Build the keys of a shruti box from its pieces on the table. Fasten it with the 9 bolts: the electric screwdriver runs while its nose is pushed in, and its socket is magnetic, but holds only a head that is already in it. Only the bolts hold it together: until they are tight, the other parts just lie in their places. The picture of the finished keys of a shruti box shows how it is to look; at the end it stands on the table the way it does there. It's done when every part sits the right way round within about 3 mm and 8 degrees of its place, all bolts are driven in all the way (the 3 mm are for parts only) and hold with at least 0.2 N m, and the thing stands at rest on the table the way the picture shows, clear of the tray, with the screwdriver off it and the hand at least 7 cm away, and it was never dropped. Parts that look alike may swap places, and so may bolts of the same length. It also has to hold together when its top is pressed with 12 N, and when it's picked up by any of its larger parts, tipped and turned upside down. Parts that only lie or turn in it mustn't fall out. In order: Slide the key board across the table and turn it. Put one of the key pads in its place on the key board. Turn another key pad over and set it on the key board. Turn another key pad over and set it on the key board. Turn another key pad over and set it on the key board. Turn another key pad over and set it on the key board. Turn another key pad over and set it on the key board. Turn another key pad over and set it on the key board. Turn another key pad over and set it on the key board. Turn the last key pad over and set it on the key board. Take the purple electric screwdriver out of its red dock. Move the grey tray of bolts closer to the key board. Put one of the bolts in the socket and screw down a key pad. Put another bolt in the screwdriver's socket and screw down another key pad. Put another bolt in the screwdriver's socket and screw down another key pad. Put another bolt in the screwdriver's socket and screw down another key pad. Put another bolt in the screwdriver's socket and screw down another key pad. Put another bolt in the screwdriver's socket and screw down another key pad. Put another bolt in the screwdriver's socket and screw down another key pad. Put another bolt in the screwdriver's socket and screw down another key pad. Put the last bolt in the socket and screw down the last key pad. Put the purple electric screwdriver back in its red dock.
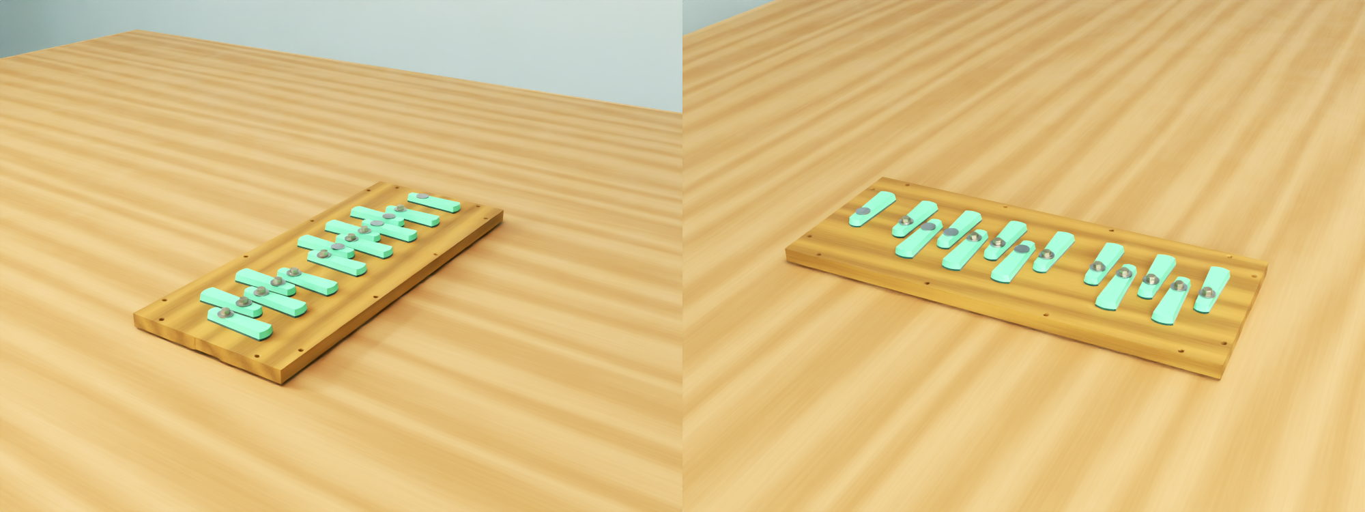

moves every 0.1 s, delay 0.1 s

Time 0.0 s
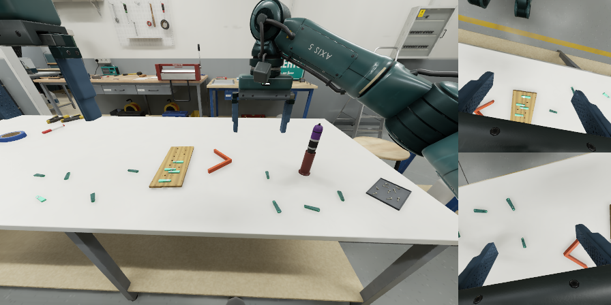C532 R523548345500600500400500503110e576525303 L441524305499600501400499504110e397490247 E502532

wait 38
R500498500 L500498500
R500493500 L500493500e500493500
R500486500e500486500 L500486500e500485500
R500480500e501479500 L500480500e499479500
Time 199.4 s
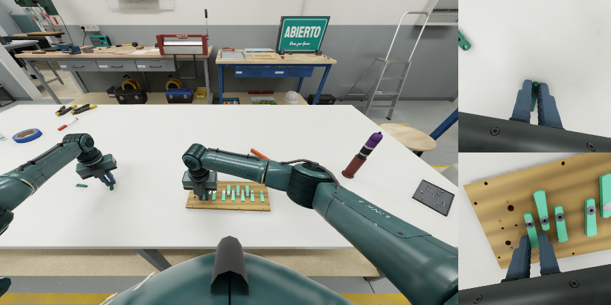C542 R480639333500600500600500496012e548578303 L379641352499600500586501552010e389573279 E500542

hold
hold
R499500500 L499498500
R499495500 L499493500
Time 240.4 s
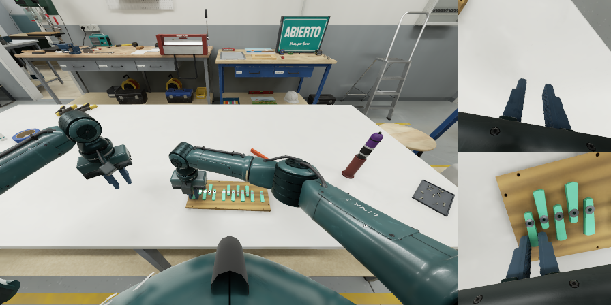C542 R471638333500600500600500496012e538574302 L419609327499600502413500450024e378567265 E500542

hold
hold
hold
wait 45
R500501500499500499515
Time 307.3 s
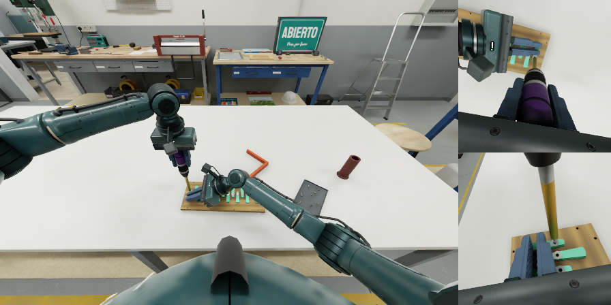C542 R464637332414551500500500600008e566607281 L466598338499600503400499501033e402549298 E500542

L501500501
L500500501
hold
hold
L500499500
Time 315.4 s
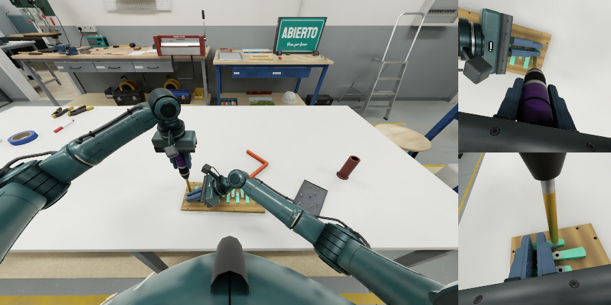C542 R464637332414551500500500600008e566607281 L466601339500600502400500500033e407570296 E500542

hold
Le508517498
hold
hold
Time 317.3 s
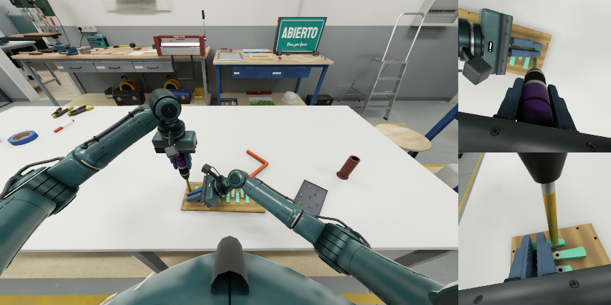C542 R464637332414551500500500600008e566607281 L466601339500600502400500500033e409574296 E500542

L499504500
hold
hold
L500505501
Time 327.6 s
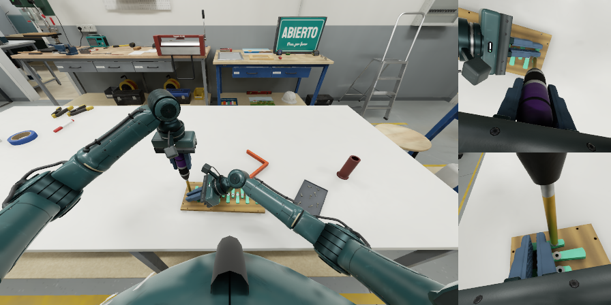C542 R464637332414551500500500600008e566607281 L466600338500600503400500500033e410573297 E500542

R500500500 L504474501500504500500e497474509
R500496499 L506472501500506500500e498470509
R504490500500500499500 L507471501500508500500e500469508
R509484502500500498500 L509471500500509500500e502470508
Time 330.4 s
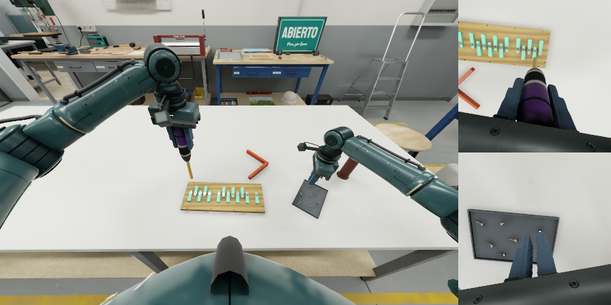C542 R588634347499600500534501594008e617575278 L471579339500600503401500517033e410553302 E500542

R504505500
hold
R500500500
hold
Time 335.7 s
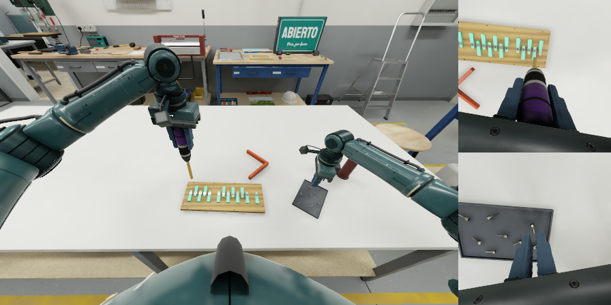C542 R590637347500600500534500594008e616576277 L471580339500600503401500517033e410553302 E500542

R500513499500501500500
R500509500
R500506500
R500504499
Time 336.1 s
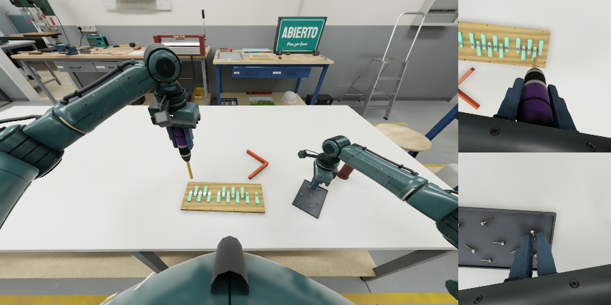C542 R590642347500600500536500593008e616578277 L471580339500600503401500517033e410553302 E500542

hold
hold
R500501499500500500492
hold
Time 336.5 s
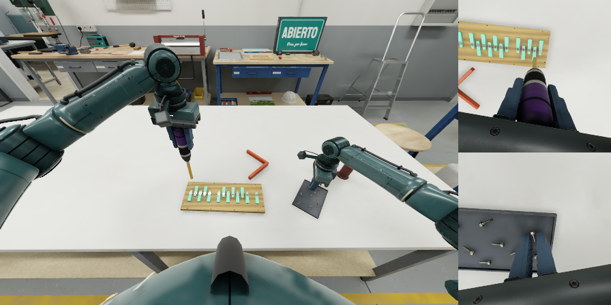C542 R590643347500600500536500593007e616578277 L471580339500600503401500517033e410553302 E500542

hold
hold
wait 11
R500499500 L501499499
R500495500 L501500499500501500500e497495499
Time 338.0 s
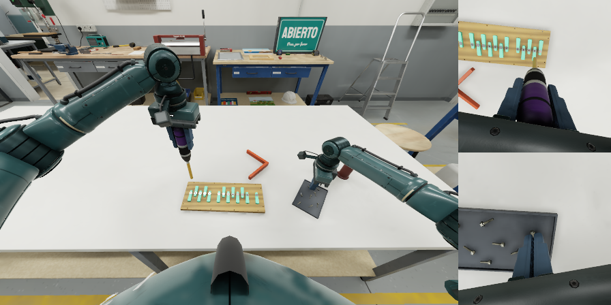C542 R590643347500600500536500593002e616578277 L471580339500600503401500517033e410553302 E500542

R497488500500500501500 L501500499
R491482500501500503500 L500499499
R479483499502499508500
R464488498502498514500
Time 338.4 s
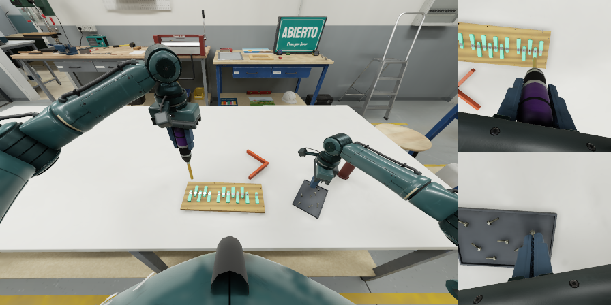C542 R587637347497600501535500594002e617577276 L471580338500600503402500518033e410552302 E500542

R454493497503498518500e499505496
R448496495504498521500
R446496495505497522500
R444496496505497522500
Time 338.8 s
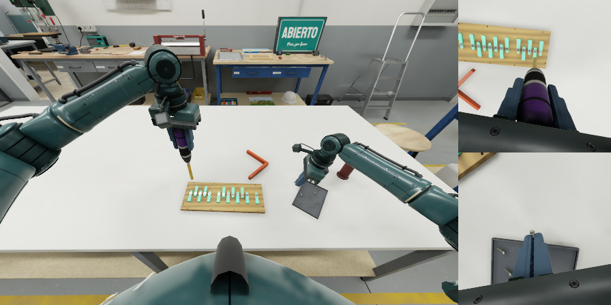C542 R563634345465594506530505595002e616581274 L471580338500600503402500518033e410552302 E500542

R444495496505498522500
R445494494505498521500
R446493494506498521500
R447493494506498522500e488519494
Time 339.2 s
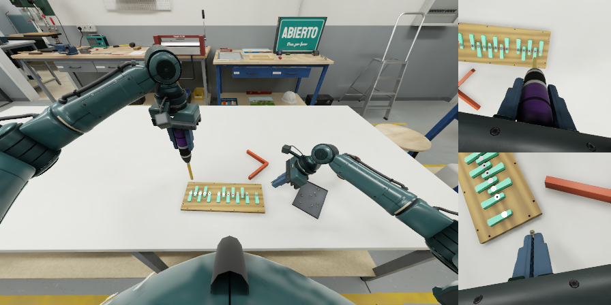C542 R541632343440579511526507596002e611590272 L471580338500600503402500518033e410552302 E500542

R447494494506498522500
R447494493506498521500
R446493493506499521500
R446492494506499521500
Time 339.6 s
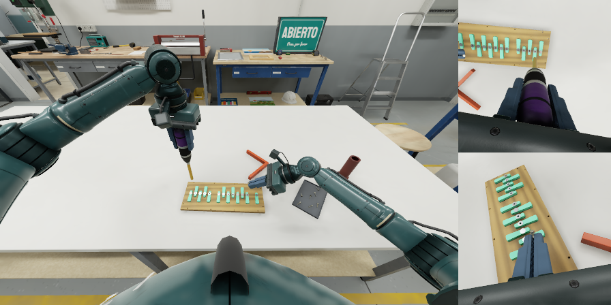C542 R517629340417554515521505598002e602600269 L471580338500600503402500518033e410552302 E500542

R447492495506499521500
R447493495506499521500
R450493496506500521500
R451493496506500520500
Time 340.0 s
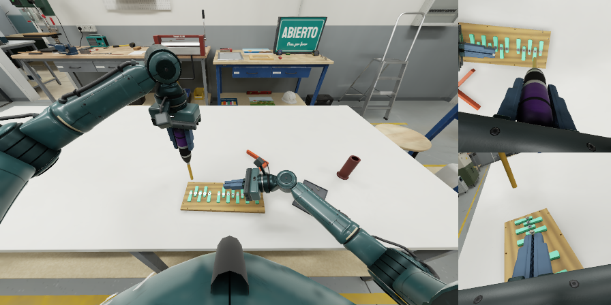C542 R493626338404523516518503598002e584612265 L471580338500600503402500518033e410552302 E500542

R456494498505500516500
R464495500504500510500
R474497501502500506500
R485500501501500502500
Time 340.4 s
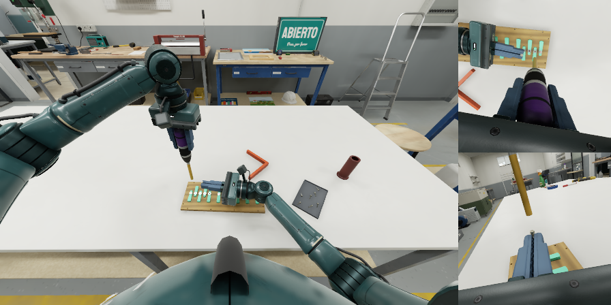C542 R476623337401501517517500599002e568616264 L471580338500600503402500518033e410552302 E500542

R493501501
hold
hold
R500499500
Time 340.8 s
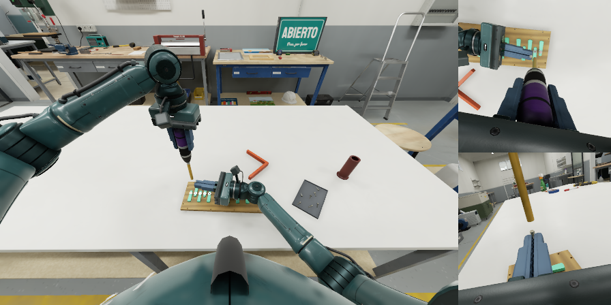C542 R473623338401500517517500599002e566616265 L471580338500600503402500518033e410552302 E500542

hold
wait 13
R499500500
R497498501
R496496502
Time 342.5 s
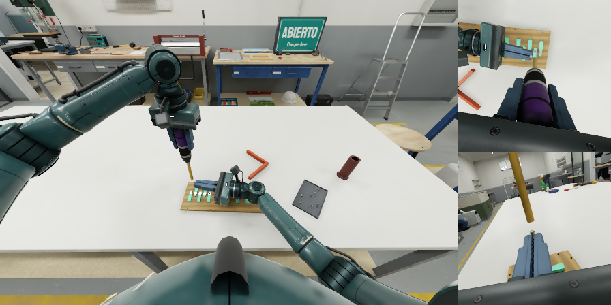C542 R472623338401500517517500599002e566616265 L471580338500600503402500518033e410552302 E500542

R496496501
R496497500
R497497500
R498498500
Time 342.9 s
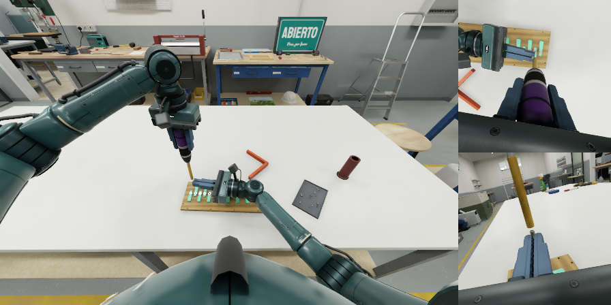C542 R471621339401500517517500599002e565615266 L471580338500600503402500518033e410552302 E500542

R499497500
R499497500
R498498500
R497498500
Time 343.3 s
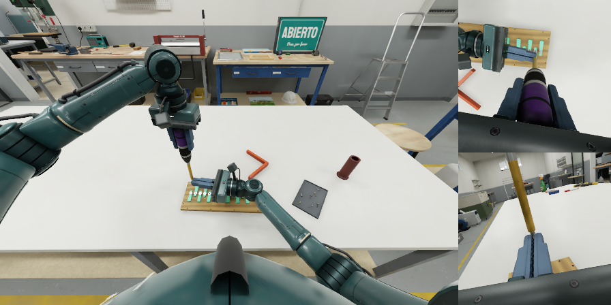C542 R470621339401500517517500599002e565615266 L471580338500600503402500518033e410552302 E500542

R497498500
R498498500499500497500
R500499499498500491500
R502499499499500489500
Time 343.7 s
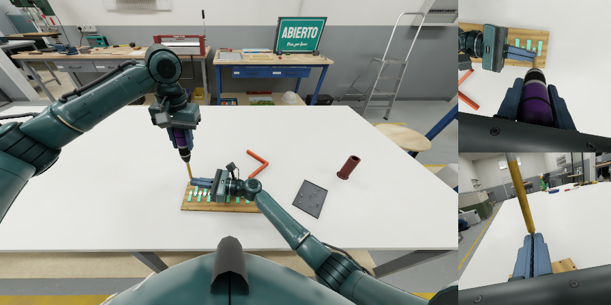C542 R469620339402508517517500598002e568614268 L471580338499600503402498518033e410552302 E500542

R503499499499500493500e515493510
R502499499499500497500 L501500500500510499500e495492498
L501500500501529499500e491476496
Re500499501 L500500500501543500500e491472496
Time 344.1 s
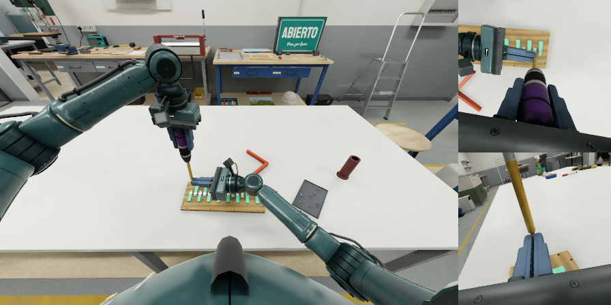C542 R470621338403515518518500598002e572611271 L471580338500600502405499530033e408547301 E500542

L501500499501549500500
L501501500501549500500
R500497501 L502499500501549500500e500499500
L501501499501530500500
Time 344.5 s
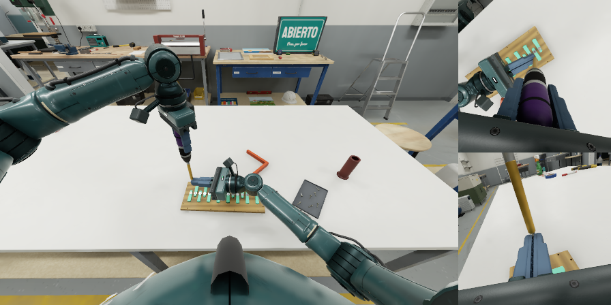C542 R470620338403515518518500598001e572612271 L471580338500600502449498586033e407543301 E500542

L500500500501492499500
L500500501500462499500
L500499501500452499500
L500499501501460499500e499498499
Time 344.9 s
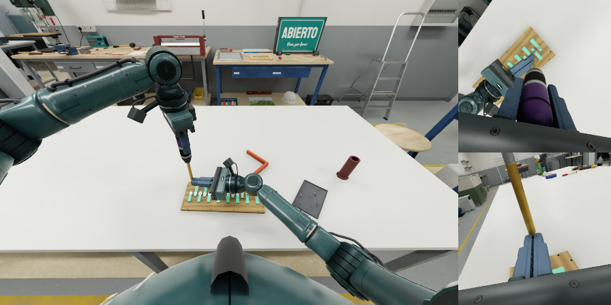C542 R470621338403515517518500598001e572612271 L471580338500600502433498574033e408544301 E500542

L500500500501480499500
hold
hold
hold
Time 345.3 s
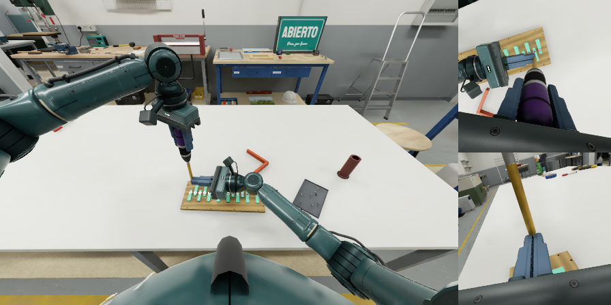C542 R470619338403515517518500598001e573612272 L471579338500600503415498553033e407542301 E500542

hold
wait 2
R500500500500500500514
R500500500500500500508
L500499500
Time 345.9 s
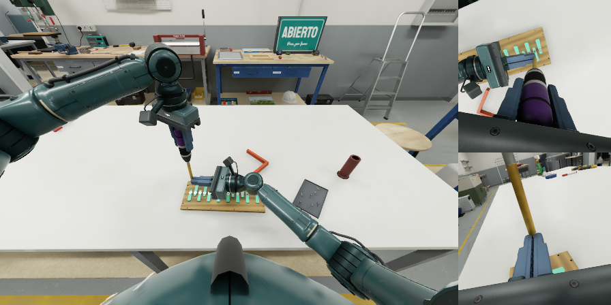C542 R470619338403515517518500598010e572612272 L471579338500600503415498553033e407542301 E500542

hold
hold
R504501499500500499500
R507503499500500498500
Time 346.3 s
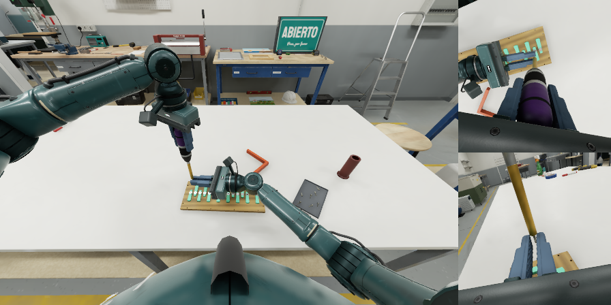C542 R471619338403515517518500598008e573611272 L471579338500600503415499553033e407542301 E500542

R507509502499500494500
R503515506498500488500
R498522511497500482500
R495526514496500479500 L500500500500499500500
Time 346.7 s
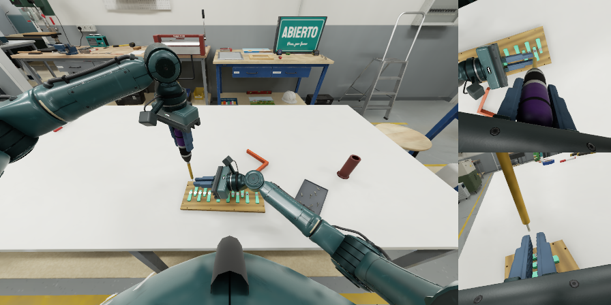C542 R472626341407532517518500598008e575607277 L471579338500600503415499553033e407542301 E500542

R494523512496500482500 L500503500499497500500
R495520509498500486500 L500507500499494500500
R496515504499500492500 L500514500500489500500
R497510501 L499521499500484500500
